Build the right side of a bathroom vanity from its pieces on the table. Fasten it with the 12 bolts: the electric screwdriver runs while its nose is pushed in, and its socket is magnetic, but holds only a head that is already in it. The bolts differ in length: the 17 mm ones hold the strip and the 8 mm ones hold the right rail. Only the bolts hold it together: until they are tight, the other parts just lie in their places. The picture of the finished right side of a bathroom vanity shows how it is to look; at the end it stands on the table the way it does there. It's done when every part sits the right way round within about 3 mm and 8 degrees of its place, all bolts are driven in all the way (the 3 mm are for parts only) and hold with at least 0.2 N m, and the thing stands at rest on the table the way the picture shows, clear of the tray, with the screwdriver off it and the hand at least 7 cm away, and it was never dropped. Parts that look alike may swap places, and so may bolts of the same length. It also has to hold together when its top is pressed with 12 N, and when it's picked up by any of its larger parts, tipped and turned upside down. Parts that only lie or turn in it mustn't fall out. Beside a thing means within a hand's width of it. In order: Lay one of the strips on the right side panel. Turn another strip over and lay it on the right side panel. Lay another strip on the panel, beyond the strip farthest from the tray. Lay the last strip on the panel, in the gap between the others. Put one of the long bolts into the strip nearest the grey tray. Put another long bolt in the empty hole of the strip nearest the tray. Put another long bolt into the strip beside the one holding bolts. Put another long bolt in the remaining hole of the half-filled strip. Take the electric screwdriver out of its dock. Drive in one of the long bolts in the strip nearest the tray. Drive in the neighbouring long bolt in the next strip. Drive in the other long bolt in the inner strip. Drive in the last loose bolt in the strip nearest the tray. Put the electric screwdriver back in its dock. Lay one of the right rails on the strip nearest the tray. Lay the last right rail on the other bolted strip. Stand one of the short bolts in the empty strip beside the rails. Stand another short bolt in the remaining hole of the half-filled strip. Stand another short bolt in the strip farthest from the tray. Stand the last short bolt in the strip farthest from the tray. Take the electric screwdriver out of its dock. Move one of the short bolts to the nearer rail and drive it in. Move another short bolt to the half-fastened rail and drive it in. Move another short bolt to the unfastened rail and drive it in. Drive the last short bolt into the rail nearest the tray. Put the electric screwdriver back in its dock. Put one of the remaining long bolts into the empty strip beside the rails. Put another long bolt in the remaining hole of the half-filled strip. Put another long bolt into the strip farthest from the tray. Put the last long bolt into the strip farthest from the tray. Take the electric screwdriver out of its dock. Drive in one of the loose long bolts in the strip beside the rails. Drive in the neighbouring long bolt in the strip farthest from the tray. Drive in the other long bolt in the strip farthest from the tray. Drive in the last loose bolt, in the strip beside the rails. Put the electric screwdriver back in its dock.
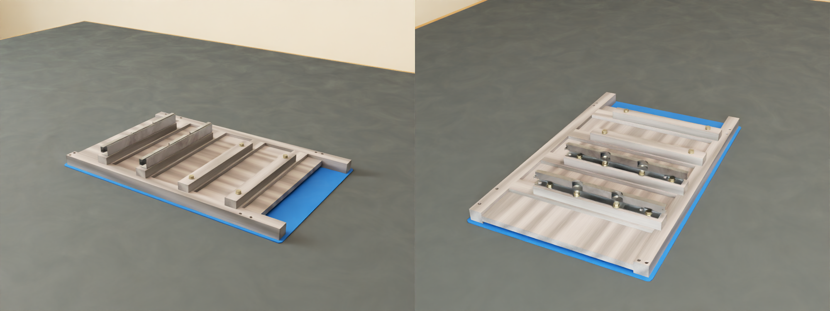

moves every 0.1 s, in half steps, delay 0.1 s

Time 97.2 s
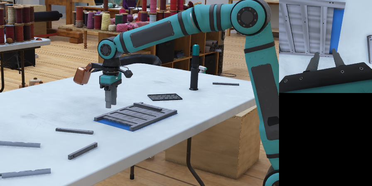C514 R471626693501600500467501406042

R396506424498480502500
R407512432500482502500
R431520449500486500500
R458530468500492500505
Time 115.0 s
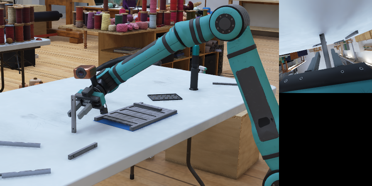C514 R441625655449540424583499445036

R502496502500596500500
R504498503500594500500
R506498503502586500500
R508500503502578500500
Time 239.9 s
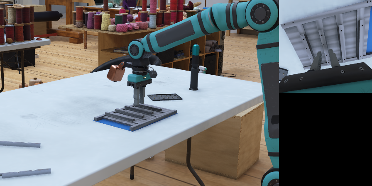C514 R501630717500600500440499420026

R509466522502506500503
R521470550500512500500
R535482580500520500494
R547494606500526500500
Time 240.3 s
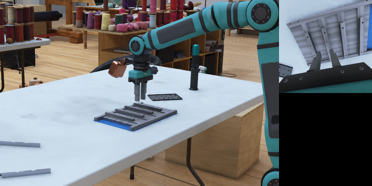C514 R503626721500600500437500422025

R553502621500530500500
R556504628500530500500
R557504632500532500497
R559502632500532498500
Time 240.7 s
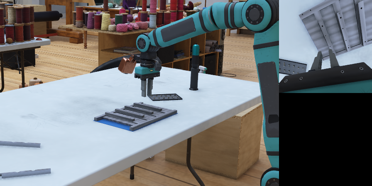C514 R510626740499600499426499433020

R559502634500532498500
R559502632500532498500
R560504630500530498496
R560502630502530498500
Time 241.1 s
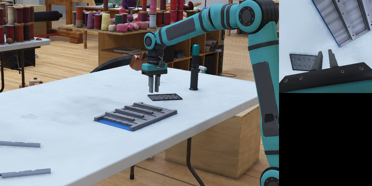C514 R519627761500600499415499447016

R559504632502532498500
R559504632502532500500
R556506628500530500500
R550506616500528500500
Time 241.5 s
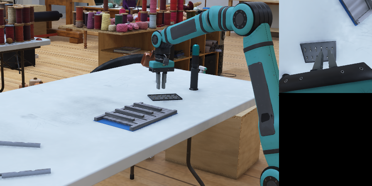C514 R528628782500600499407499462016

R540512597500524498503
R529520567502516498500
R517526537502510498494
R510518516
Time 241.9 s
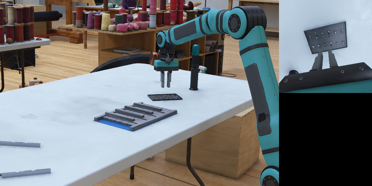C514 R534630797500600499403500474019

R503510505
hold
hold
hold
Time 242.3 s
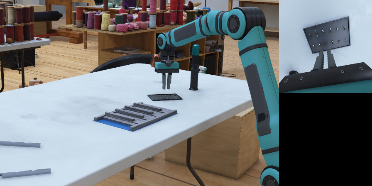C514 R534632798500600499403500475013

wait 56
R501492496502500500500
R499478494506500503500
R496468485518500505500
R494472475539502510500
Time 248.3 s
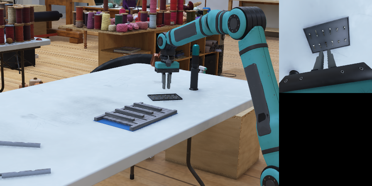C514 R534631798500600501403500475013

R491484462559506513500
R491494452575508515500
R491498450578508518500
R489498452572506517500
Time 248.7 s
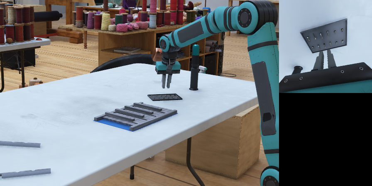C514 R533629793495595530402501479013

R490498456565504514500
R490498460557502512500
R489504464547502511500
R491508468539500510500
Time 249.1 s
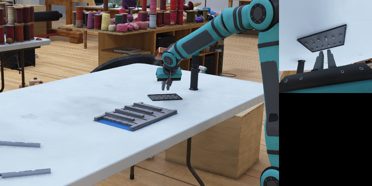C514 R532630787490578562402501482013

R492514473533502507500
R495516477529502506500
R497522481521500505500
R498524488
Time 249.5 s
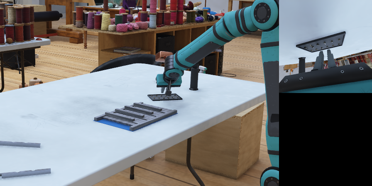C514 R531632784488565575401500484013

R499520494506500501500
hold
hold
hold
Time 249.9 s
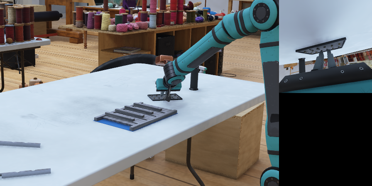C514 R531635783487561578401500484013

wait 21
R501500496
R499504494
R499508492
R499508494
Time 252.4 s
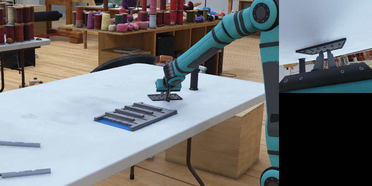C514 R531635783487561578401500484013

R499506494
R499504496
R500502498
hold
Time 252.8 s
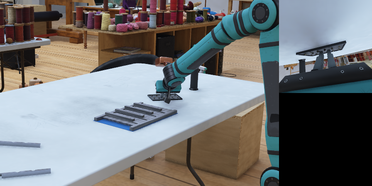C514 R531637782487561578401500484013

hold
R500498498
R500498498500500500487
hold
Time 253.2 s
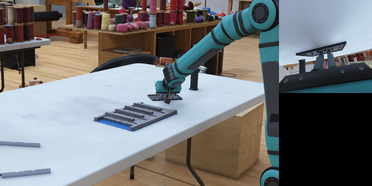C514 R531637782487561578401500484013

hold
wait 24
R501486496
R501468492498502500500
R501458482490508499500
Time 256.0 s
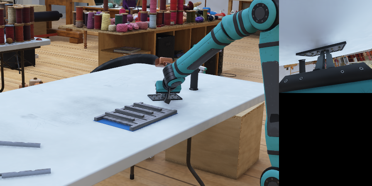C514 R531637782487562578401500484006

R502460470478514497500
R500466458468518497500
R501474441456524498500
R497482423444530498500
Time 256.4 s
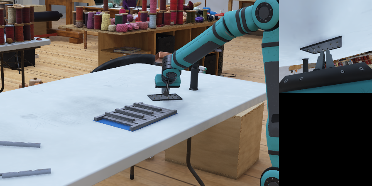C514 R531631777494570571400500491006

R496488406431536500500
R491492394424540505500
R489490385420542508500
R485486383419542514500
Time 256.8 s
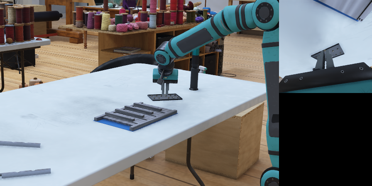C514 R531630764505590543401500511006

R485484383418542518500
R482480386420544523500
R482478388421544527500
R480478390425544531500
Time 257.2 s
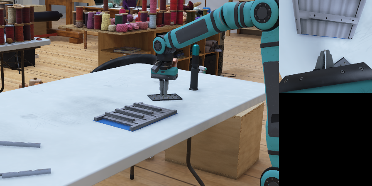C514 R528628746500600501406500533006

R479480394428542536500
R480490404436540537500
R481504420447534533500
R487520448465524521500
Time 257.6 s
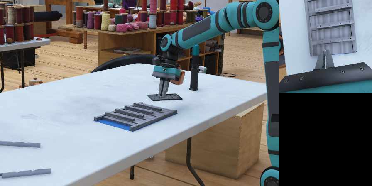C514 R525626729479592466415500553006

R494526471480514511500
hold
hold
R503502496
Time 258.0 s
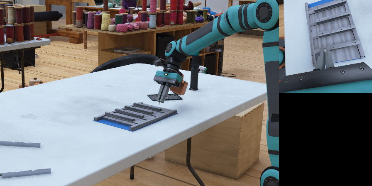C514 R524629725470585458420501560006

hold
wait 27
R500498498
R499500496
R497502493
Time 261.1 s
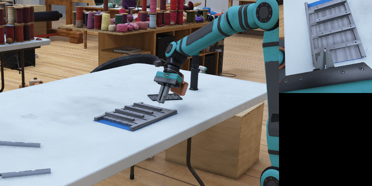C514 R524629725470585458420501560006

R496504489
R496506489
R496506489
R497506492
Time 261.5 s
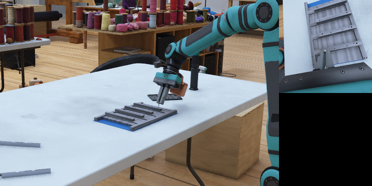C514 R523630723470585458420501560006

R499504494
R501504496
R501502496
hold
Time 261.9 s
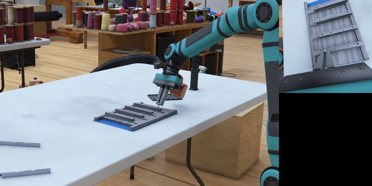C514 R523631723470585458420501560006

R500500498
R500500498
R500502498
R500502498
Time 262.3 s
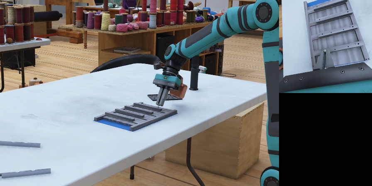C514 R523632723470585458420501560006

R500504498
R500504498
R500504498
R500504498
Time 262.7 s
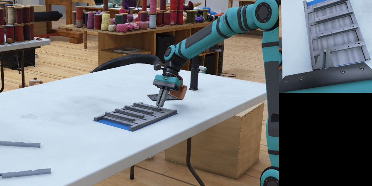C514 R523633723470585458420501560006

hold
hold
hold
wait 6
R500498498500500500514
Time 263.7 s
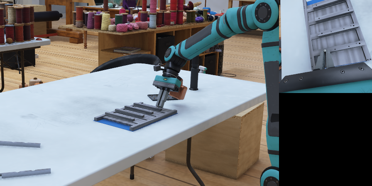C514 R523634723470585458420501560006

R500498498500500500504
hold
hold
R502496498
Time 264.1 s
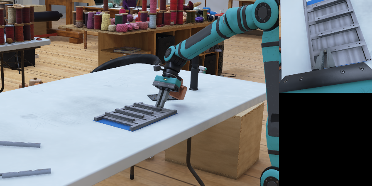C514 R523634723470585458420501560010

R502488498
R500480498500500500504
R500470498
R500468498
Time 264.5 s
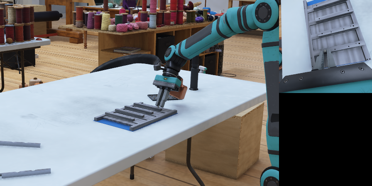C514 R523633723470585458420501560014

R500470498
R500476498
hold
R500490498500500500504
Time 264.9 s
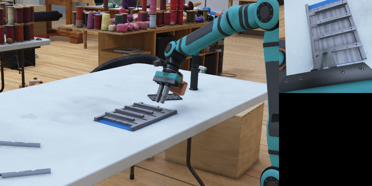C514 R523628723470585458420501560014

hold
R500496498500500500497
hold
hold
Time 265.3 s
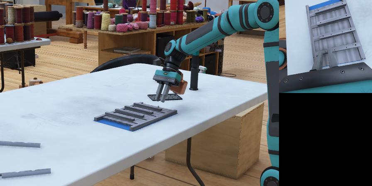C514 R523627723470585458420501560015

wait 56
R502496498502498500500
R505482505505496497500
R512472518511490492500
R524478544525480481500
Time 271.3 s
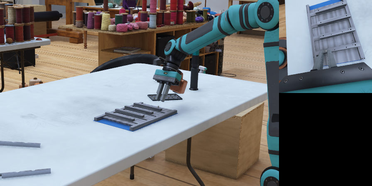C514 R523626723471586458419501559015

R538492570541468470500
R547506594554460463500
R553514607562454461500
R556514613566452461500
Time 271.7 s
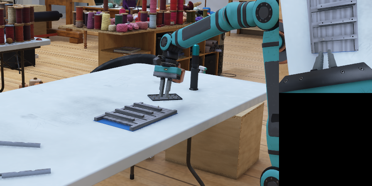C514 R529626734490596474411503546015

R556512617570452464503
R552508617573452470500
R549506618576450475495
R547504618578450479500
